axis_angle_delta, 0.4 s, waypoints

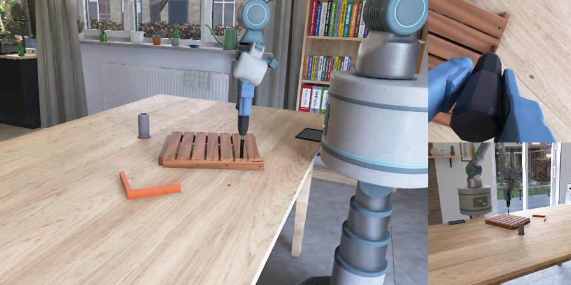R 365 207 179, 2 1 -100, -49 87 0, 29. Base. Camera 65 1122 405, 37 -87 -32, -92 -40 3

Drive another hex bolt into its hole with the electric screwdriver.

position: 3.1 1.8 -0.4; rotation: -0.44 0.90 0.01 13.4; gripper: 0.0
base: 0.0 0.0 0.0
